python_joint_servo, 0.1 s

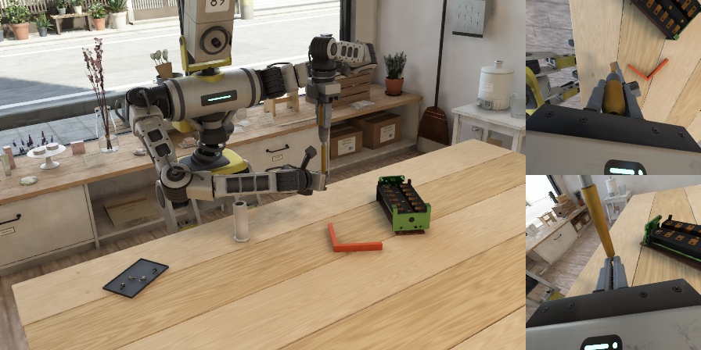R joints 59 4 -78 73 -56 54 -76, 351 207 134, -43 84 -32, 89 46 0, 4. L joints 114 57 -86 119 -67 104 149, 346 217 305, 0 -1 -100, 99 -10 0, 29. Torso joints 371. Base. Camera 1512 -602 760, -81 43 -40, 48 87 -5
right.servo_j([1.029, 0.069, -1.354, 1.275, -0.973, 0.940, -1.327])
right.gripper.move(0.004)
left.servo_j([1.987, 1.000, -1.508, 2.079, -1.163, 1.809, 2.605])
left.gripper.move(0.029)
torso.move(0.371)
base.move(0.000, 0.000, 0.000)

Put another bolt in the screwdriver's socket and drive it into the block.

right.servo_j([1.029, 0.069, -1.354, 1.274, -0.974, 0.939, -1.328])
right.gripper.move(0.000)
left.servo_j([1.989, 0.997, -1.508, 2.075, -1.158, 1.815, 2.607])
left.gripper.move(0.020)
